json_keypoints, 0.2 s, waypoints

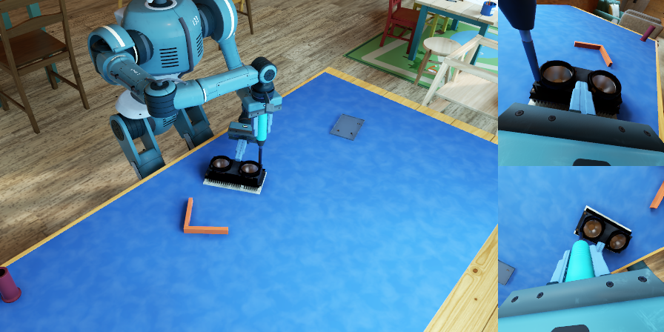R 465 10 199, 1 0 -100, -37 -93 0, 34. L 394 -19 67, 45 -80 -39, -87 -49 0, 0. Base. Camera 1231 -883 1056, -51 56 -65, 73 68 2
{"right": {"points": [463.9, 10.7, 318.6, 474.9, 35.0, 198.6, 455.1, -14.8, 198.7]}, "left": {"points": [340.4, 77.1, 113.7, 385.6, -24.1, 66.7, 403.1, -14.4, 66.8]}, "base": [0.0, 0.0, 0.000]}

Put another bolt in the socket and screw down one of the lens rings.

{"right": {"points": [465.2, 10.0, 315.1, 470.0, 18.8, 195.1, 462.6, 0.2, 195.1]}, "left": {"points": [340.6, 77.0, 109.2, 385.2, -23.5, 60.0, 402.6, -13.7, 60.0]}, "base": [0.0, -0.2, 0.000]}
